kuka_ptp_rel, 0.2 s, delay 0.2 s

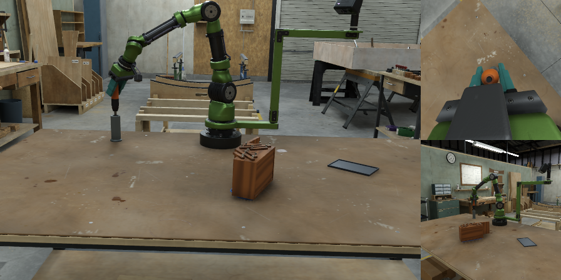R joints 46 7 -38 115 -36 42 43, -7 -434 203, -27 -45 -85, -87 50 1, 34. Camera 1688 -30 473, -97 -1 -26, -1 100 3

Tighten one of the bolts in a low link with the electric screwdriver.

PTP_REL {A1 -0.49, A2 -1.98, A3 0.16, A4 -4.85, A5 -1.50, A6 7.48, A7 -4.62}
GRIP(0.1)
